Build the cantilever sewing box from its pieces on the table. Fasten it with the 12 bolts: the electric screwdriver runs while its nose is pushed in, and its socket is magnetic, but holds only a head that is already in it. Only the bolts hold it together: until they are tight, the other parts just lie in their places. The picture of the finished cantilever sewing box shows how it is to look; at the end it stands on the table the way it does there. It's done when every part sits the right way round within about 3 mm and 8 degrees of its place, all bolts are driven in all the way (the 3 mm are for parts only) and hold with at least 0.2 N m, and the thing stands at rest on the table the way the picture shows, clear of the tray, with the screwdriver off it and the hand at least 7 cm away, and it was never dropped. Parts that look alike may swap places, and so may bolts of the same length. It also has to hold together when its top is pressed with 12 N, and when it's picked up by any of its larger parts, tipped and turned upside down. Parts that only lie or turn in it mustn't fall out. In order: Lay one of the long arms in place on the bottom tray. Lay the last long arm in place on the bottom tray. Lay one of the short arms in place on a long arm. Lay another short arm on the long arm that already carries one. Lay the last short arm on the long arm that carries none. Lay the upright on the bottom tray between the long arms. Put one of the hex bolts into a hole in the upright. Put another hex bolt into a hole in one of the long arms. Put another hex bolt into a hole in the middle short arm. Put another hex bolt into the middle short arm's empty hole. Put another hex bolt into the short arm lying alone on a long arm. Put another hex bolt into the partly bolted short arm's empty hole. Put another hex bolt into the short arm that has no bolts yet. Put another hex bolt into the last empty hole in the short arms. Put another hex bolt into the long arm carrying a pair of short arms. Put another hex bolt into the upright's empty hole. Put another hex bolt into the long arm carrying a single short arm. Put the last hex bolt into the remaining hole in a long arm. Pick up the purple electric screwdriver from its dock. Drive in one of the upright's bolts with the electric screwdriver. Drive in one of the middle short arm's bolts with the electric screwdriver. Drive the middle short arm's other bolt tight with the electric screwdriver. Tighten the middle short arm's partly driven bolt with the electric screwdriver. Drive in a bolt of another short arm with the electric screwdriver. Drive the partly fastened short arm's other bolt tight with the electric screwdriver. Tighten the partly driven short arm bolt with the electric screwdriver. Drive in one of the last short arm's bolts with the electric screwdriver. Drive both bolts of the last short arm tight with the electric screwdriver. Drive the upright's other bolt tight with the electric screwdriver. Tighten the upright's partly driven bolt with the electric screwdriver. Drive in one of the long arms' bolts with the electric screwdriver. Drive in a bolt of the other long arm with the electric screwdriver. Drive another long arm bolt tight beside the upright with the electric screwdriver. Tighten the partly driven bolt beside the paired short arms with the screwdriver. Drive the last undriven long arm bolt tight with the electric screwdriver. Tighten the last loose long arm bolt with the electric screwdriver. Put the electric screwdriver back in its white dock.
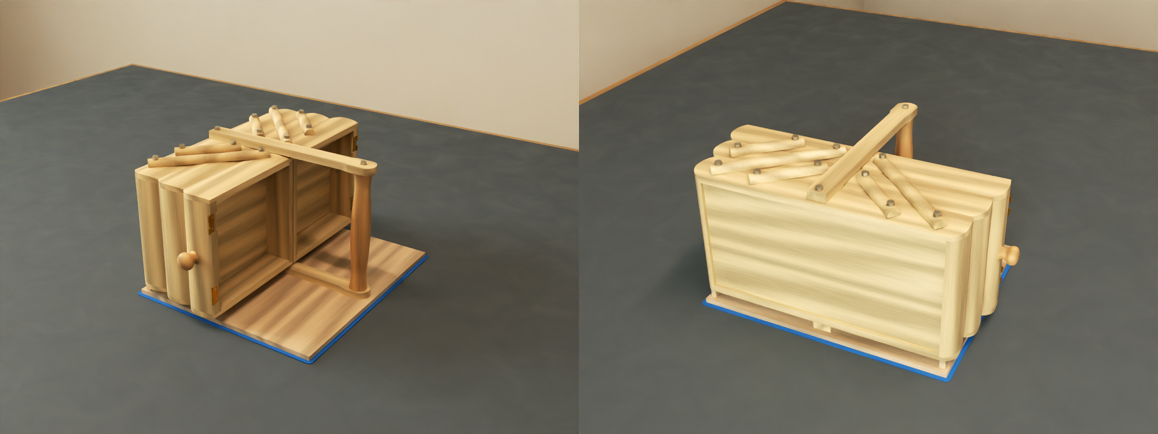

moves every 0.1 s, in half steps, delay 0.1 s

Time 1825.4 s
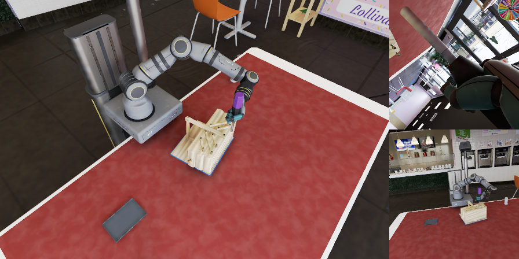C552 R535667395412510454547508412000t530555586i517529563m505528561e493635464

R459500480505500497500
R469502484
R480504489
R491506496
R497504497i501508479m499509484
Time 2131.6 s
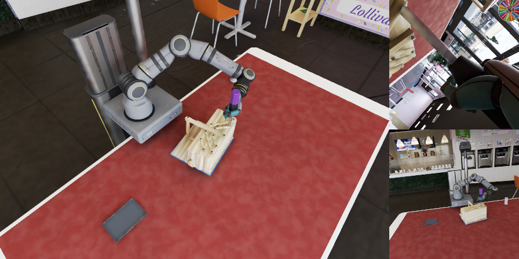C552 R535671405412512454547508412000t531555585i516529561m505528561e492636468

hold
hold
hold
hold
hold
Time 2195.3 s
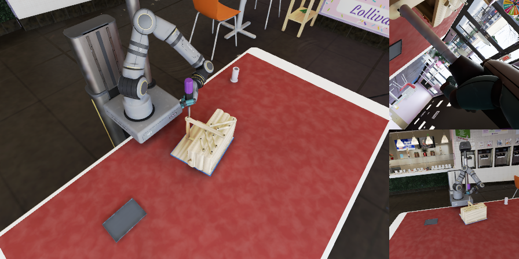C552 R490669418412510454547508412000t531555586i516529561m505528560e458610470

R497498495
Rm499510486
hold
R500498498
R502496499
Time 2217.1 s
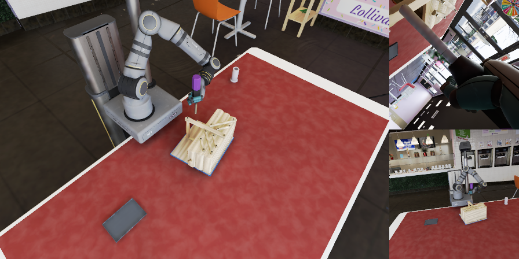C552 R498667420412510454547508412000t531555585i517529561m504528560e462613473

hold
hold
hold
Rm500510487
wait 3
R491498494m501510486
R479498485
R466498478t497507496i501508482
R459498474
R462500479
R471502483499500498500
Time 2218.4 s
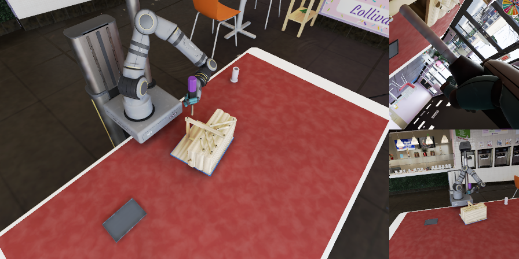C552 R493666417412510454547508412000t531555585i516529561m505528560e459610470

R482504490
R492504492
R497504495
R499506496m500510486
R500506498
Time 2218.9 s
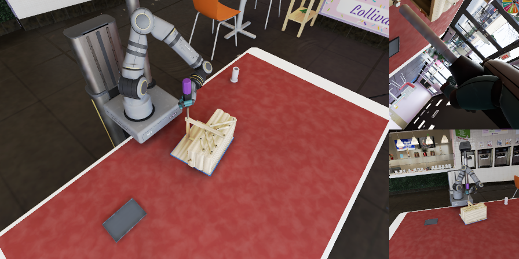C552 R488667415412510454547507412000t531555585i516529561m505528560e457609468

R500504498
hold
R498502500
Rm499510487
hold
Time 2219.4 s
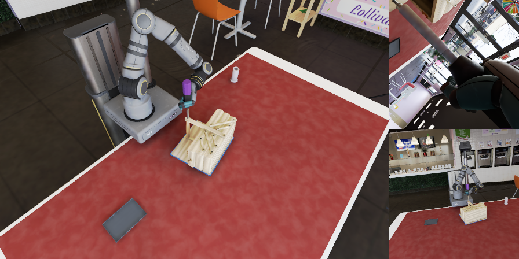C552 R488669415412510454547507412000t531555585i516529561m505528560e457609469

hold
R500500498
hold
Rt497506496
R500500498m501509486
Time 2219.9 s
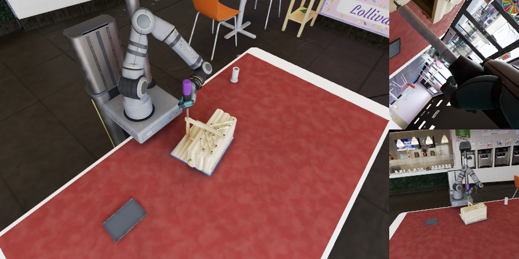C552 R488669415412511454547507412000t530555586i516529561m504528560e457609469

Ri502508481
hold
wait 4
Rt498507496
hold
hold
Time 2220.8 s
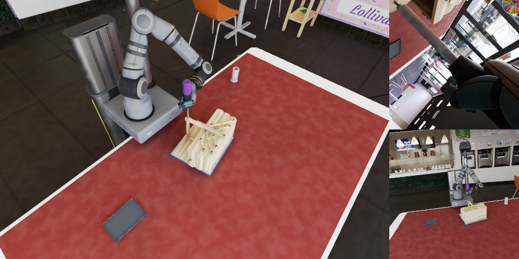C552 R488669415412511454547507412000t530555586i516529561m505528560e457609469

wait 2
R499502498
R499504498
R499506498t498507496
R499506498
R499506498
hold
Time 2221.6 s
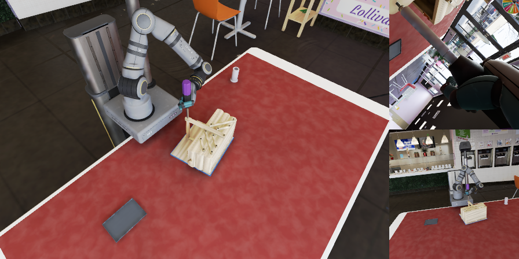C552 R488670416412511454547507412000t531555586i516529561m505528560e457609469

hold
hold
Rt498507495
hold
R501500496m500510487
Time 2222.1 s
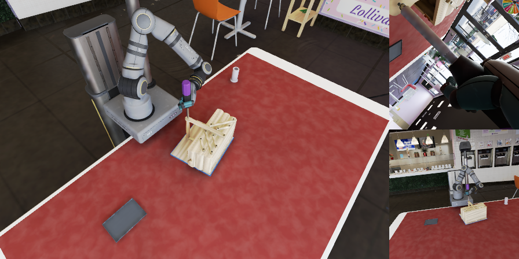C552 R488670416412512454547507412000t531555586i516529561m505528560e457609469

R501498496
R501496496
hold
R501498496
hold
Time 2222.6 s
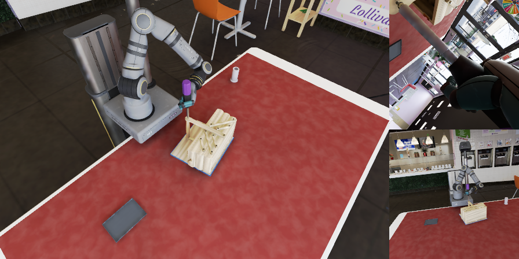C552 R488669416412512454547507412000t531555585i516529561m505528561e457609469

hold
Ri503508482
hold
hold
Ri502508482
hold
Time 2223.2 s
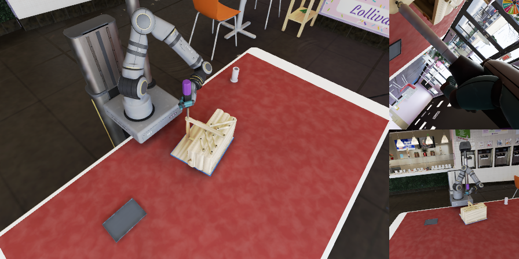C552 R488669416412511454547507412000t531555585i517529561m505528561e457609469

Rt498507496
hold
Rm500509486
R499498496
hold
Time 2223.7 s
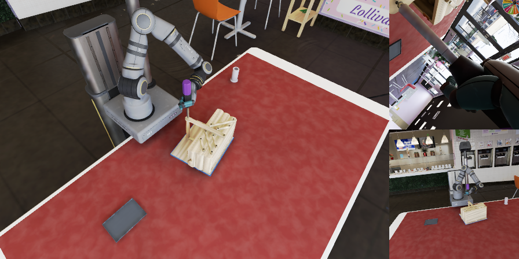C552 R489669416412511454547507412000t531555586i517529561m505528561e457609469

R501498496
R503498497
R502498499
hold
R498498500i501508482
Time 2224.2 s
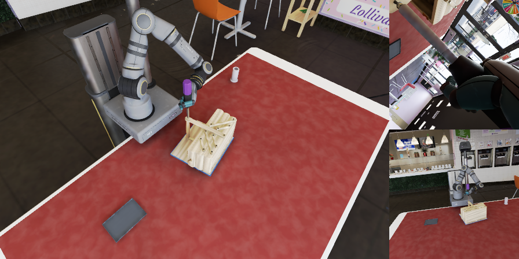C552 R489669416412511454547507412000t531555586i517529561m505528560e457609469

hold
R496500499
R497500497
R497500495
R497500493t497507496
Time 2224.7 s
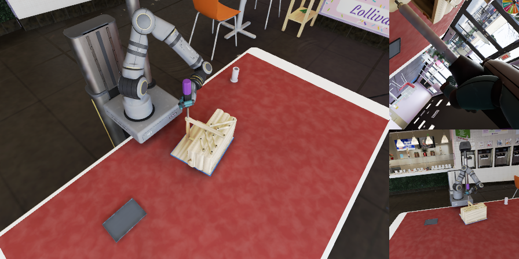C552 R488669416412510454547507412000t531555585i516529561m505528560e457609469

R499500494
hold
R503500497
hold
R502500499
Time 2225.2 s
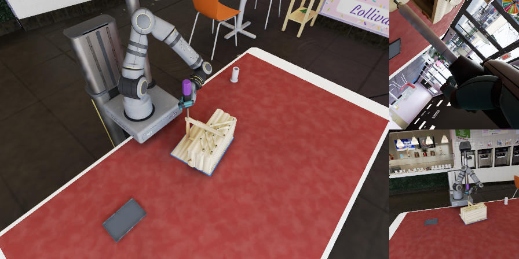C552 R488669415412511454547507412000t531555586i516529561m505528560e457609469

hold
hold
hold
R499500498
hold
hold
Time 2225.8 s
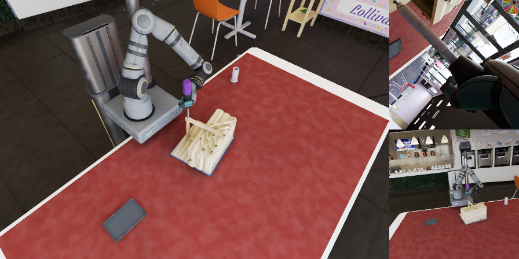C552 R489669416412511454547507412000t531555586i516529561m505528560e457609469

Ri502508482
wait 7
R500498498
R500496498
R500494498
hold
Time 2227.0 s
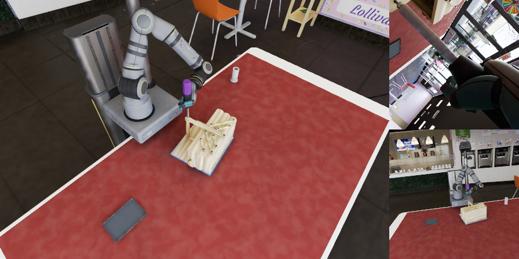C552 R489669416412510454547507412000t531555586i516529561m505528560e457609469

R499494498
R499494498500500500500
hold
hold
R501498496
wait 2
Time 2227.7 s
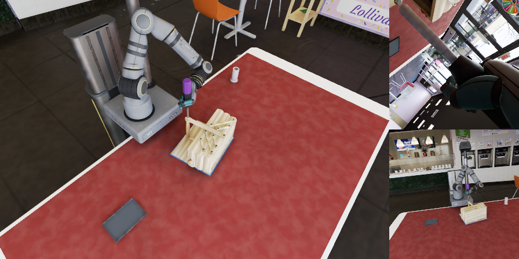C552 R488668416412510454547507412000t531555586i516529561m505528560e457609468

hold
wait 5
R507498504
R517496508
R530494513
R536494515
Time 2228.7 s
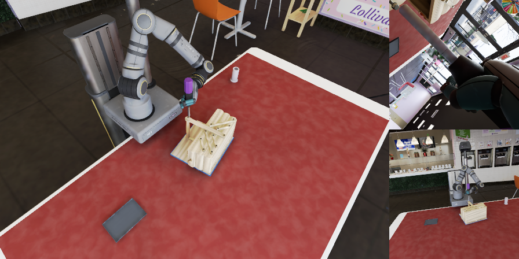C552 R490667417412510454547507412000t531555586i516529561m505528560e458610469

R536494515
R530494511
R519496507
hold
hold
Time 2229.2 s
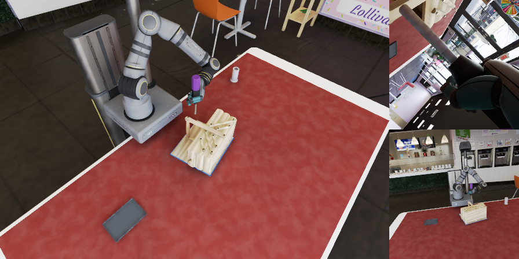C552 R497667420412510454547507412000t531555586i516529561m505528560e462613473

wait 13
Rm501510487
hold
hold
Rm500510487
hold
hold
hold
hold
hold
hold
hold
hold
Rm499510487
hold
hold
hold
hold
hold
hold
hold
Rm500509486
hold
hold
Rm501510486
hold
hold
hold
hold
hold
hold
hold
hold
hold
R493498494m500510487
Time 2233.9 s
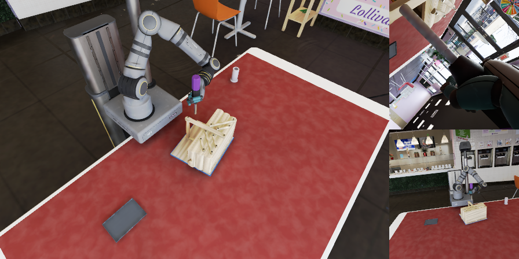C552 R497667420412510454547507412000t531555586i516529561m505528560e462613473

R480496487
R467498482
R460500478
R463502481m499509486e481486485
R473504485
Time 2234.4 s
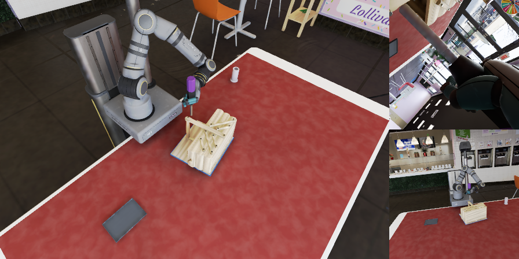C552 R492667417412510454547507412000t531555586i516529561m505528560e459610470

R484504490
R494504492
R499504496
R501504496i501508481
R500504498
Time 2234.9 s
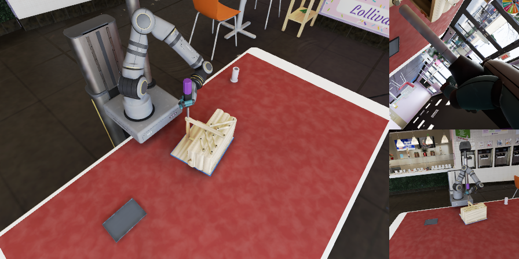C552 R489668415412510454547507412000t531555586i516529561m504528560e457609469

Rm500510487
R499502498
hold
Rm501510487
R499500498
R499500496
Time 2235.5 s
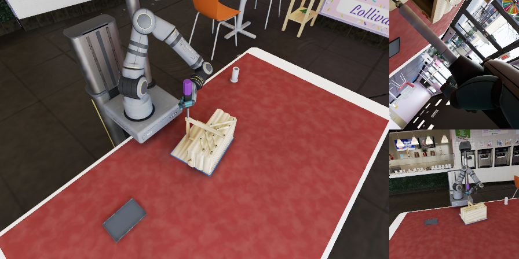C552 R489669415412510454547507412000t531555586i516529561m504528560e458610470

hold
R499500496
R499500496
hold
hold
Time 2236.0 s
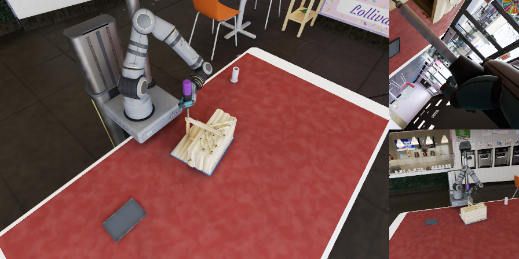C552 R489669415412510454547507412000t531555586i516529561m505528560e458610469

Ri502508482
hold
hold
hold
hold
Rm500509486
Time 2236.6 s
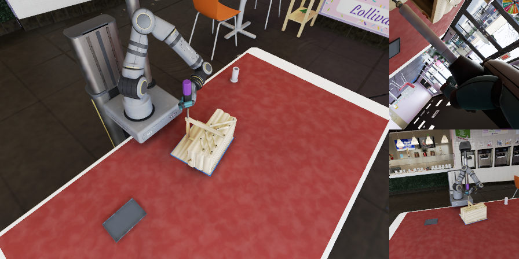C552 R488669415412510454547507412000t531555586i516529561m505528560e458609469

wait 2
Rt498506495
hold
R499502498
hold
R499504498
R499506496
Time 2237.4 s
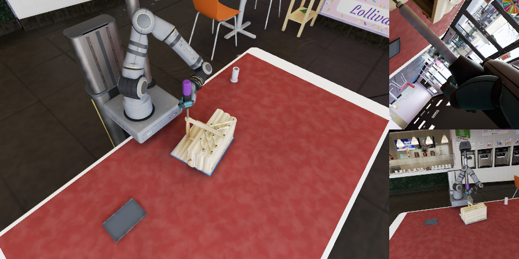C552 R488669415412510454547507412000t531555584i516529561m505528560e457609469

R499508496t498506497
hold
R500506498m500510487
R500504498
hold
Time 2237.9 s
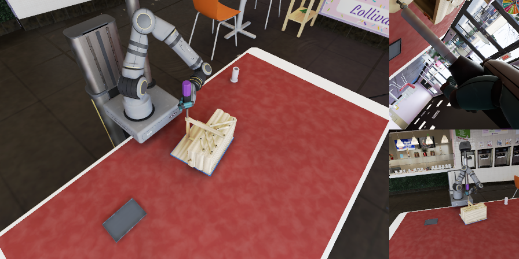C552 R488670415412511454547507412000t531555585i516529561m504528560e458610470

R501500496
R503498497
R503496497t497506497
hold
hold
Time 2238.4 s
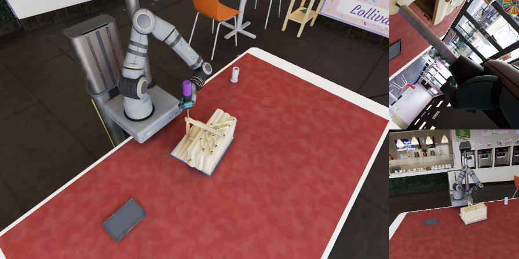C552 R489669415412511454547507412000t531555585i516529561m504528560e458610469

R499498498
hold
hold
hold
hold
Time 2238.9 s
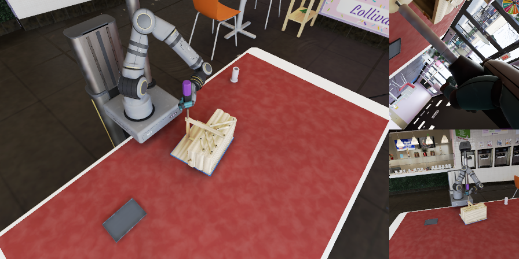C552 R488669415412510454547507412000t530555586i516529561m505528560e458610470

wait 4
Rt498507496
hold
hold
Rm500509486
hold
hold
Rt498507495
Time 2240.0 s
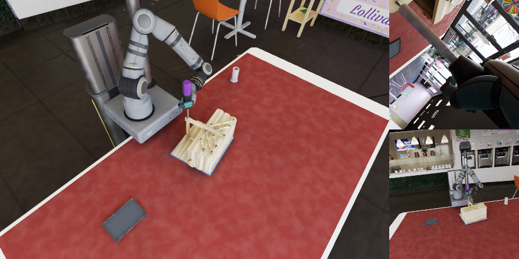C552 R488669415412510454547507412000t531554586i516529561m505528560e458610470

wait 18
Rt498507496
hold
hold
hold
hold
hold
hold
hold
hold
Rt497508495
hold
hold
hold
hold
hold
hold
hold
R500500498
hold
hold
hold
hold
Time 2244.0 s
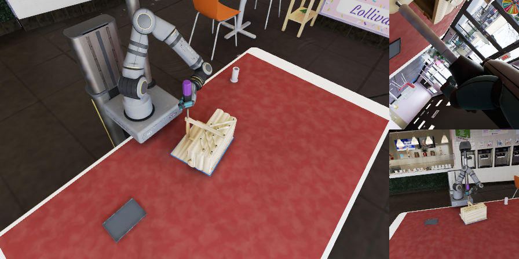C552 R488669415412510454547507412000t531555586i516529561m505528560e458610470

hold
Rm501510486
hold
hold
hold
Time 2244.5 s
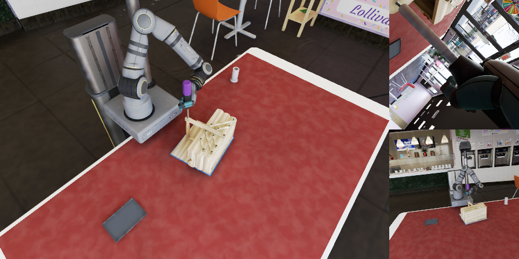C552 R488669415412510454547507412000t531555585i516529561m505528560e458610470

hold
hold
hold
Rt498507495m500510486
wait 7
Rm500510486
hold
hold
hold
hold
hold
Rm499510486
hold
hold
hold
hold
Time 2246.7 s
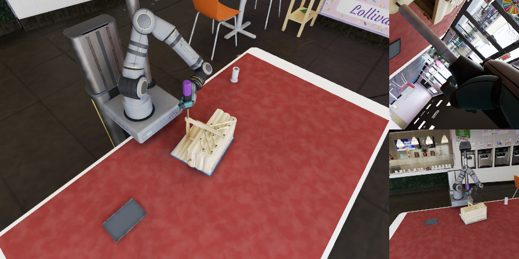C552 R489669415412510454547507412000t531555585i516529561m504528560e458610470

Rm500510487
hold
Rt497507496
Rm501509486
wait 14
Rt498507496
hold
hold
hold
hold
Rm500510487
hold
hold
hold
hold
hold
hold
hold
hold
hold
hold
Rm499509486
hold
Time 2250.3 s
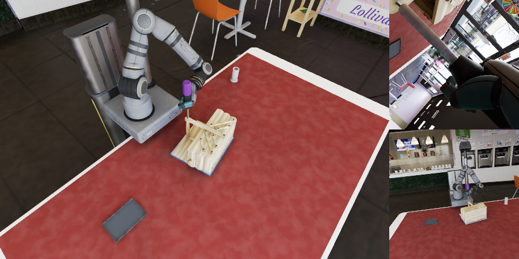C552 R488669415412510454547507412000t531555586i516529561m505528561e458610470

hold
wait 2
Rm500509486
hold
hold
Rm501510486
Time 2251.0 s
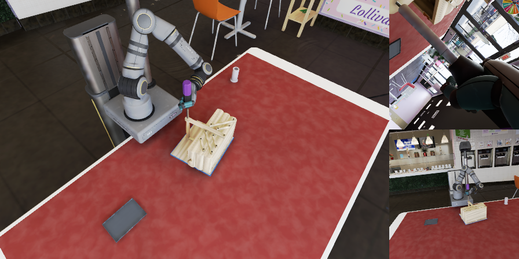C552 R489669415412510454547507412000t531555586i516529561m504528560e458610470

hold
hold
hold
hold
hold
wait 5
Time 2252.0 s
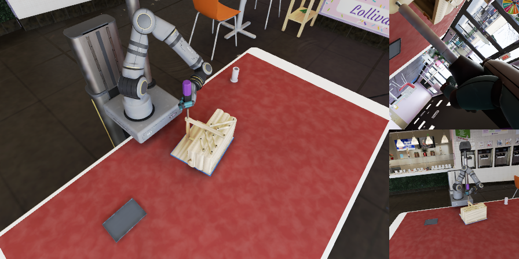C552 R488669415412510454547507412000t531555586i516529561m505528560e458610470

hold
hold
hold
hold
Ri501508481
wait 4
R499502498
hold
R499506498m500510487
R499506498
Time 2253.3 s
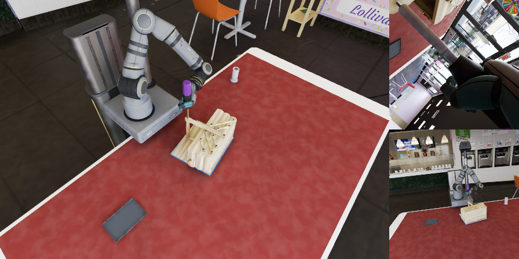C552 R488670415412510454547507412000t531555586i516529561m505528560e458610470

R499508498
R499506498
hold
R499504498i502508482
hold
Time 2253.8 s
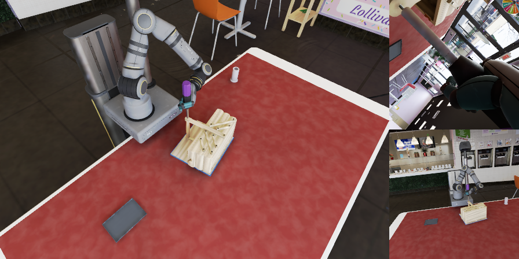C552 R488670415412511454547507412000t531555586i516529561m505528560e458610470

hold
hold
hold
hold
hold
